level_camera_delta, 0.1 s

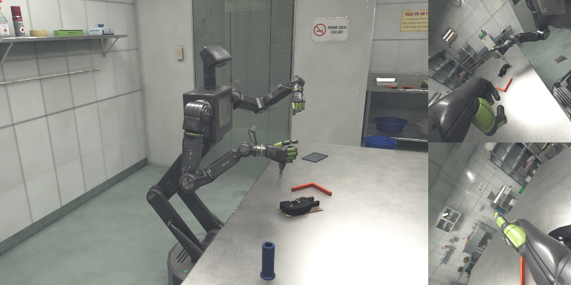R 349 497 1513, 88 -4 48, 48 11 -87, 0, tips 65 95 80, 22 52 78, 5 50 78, -12 49 77, -29 50 75. L 437 463 1955, -4 98 -21, 19 21 96, 4, tips 18 -33 106, 18 -61 108, 7 -44 74, -10 -41 66, -21 -39 60. Base. Camera 749, -1 30 95, 100 2 0

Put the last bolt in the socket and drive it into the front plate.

R504495503500499501500t499501500i500500499m500500500r500500499l500500499 L504506501501499500499t500499500i501500500m500500500r500500500l500500500 B500500500
